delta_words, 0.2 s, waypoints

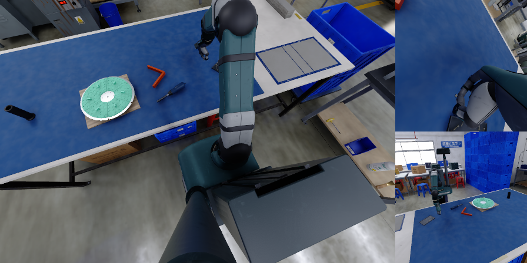R 48 610 722, 26 94 -20, -42 30 86, 0, tips 18 41 106, 19 53 107, 7 45 63. Base. Camera 676, 0 93 36, 100 0 0

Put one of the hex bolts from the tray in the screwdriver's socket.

R left 45 down 1 near 18 tipnear 6 ccw 17 tipright 5t500503499i500497498m500499501 B500500500
